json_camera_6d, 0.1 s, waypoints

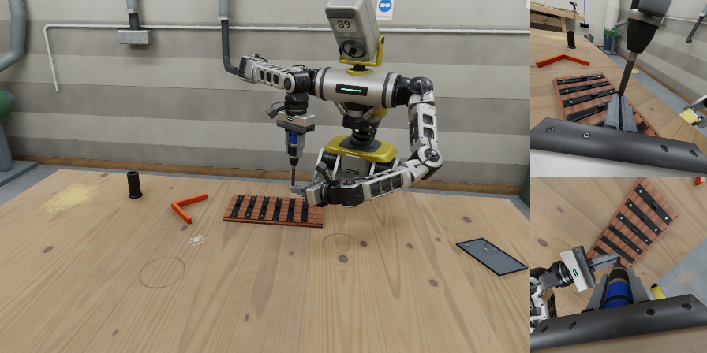R 89 -76 1192, 0 91 40, -70 -29 65, 32. L 97 40 1234, -68 -4 73, 71 -28 64, 2. Base. Camera 623, 1 -91 -40
{"right": {"position": [0.089, -0.076, 1.192], "rotation": [-0.715, 0.280, -0.640, -0.699, -0.292, 0.653], "gripper": 0.032}, "left": {"position": [0.097, 0.040, 1.234], "rotation": [-0.176, -0.959, -0.221, 0.714, -0.279, 0.642], "gripper": 0.002}, "base": [0.000, 0.000, 0.000]}

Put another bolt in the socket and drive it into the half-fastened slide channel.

{"right": {"position": [0.090, -0.074, 1.193], "rotation": [-0.716, 0.288, -0.636, -0.698, -0.296, 0.652], "gripper": 0.022}, "left": {"position": [0.093, 0.039, 1.236], "rotation": [-0.022, -0.926, -0.378, 0.715, -0.279, 0.641], "gripper": 0.001}, "base": [0.000, 0.000, 0.001]}
